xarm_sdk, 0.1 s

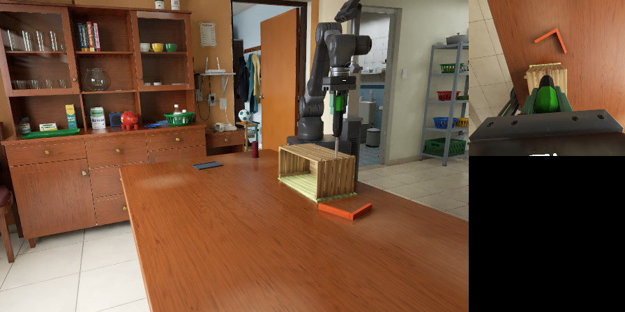R 162 611 1099, 0 0 -100, 97 26 0, 33. Base. Camera 626 1699 1210, -7 -97 -23, -100 8 -3
arm.set_servo_cartesian([162.1, 610.8, 1098.6, -179.9, -0.1, 104.9])
arm.set_gripper_position(254)
base.move(0.0, 0.0, 0.0)

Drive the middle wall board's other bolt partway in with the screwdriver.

arm.set_servo_cartesian([161.7, 610.6, 1094.3, -179.7, 0.1, 104.9])
arm.set_gripper_position(0)
base.move(-0.1, 0.1, 0.0)
